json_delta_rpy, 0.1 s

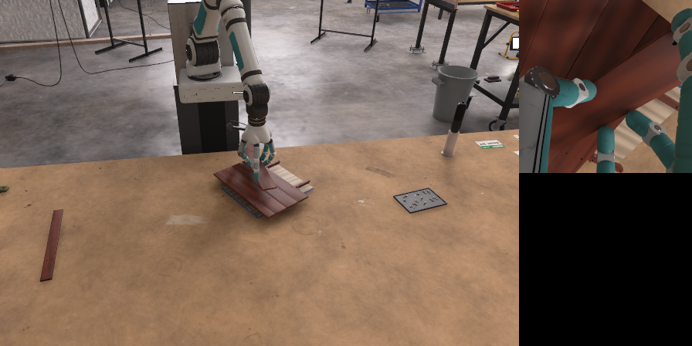R 531 159 90, 0 0 -100, -16 99 0, 41, tips 0 -28 145, 89 -29 145, 17 24 145, -17 24 145, -89 -29 145. Base. Camera 1743 0 864, -82 11 -56, 14 99 0

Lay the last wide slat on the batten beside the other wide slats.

{"arm": {"position": {"x": 0.8, "y": 22.4, "z": 0.0}, "rotation": {"roll": 0.0, "pitch": 0.0, "yaw": 4.5}, "grip": 0.17}}
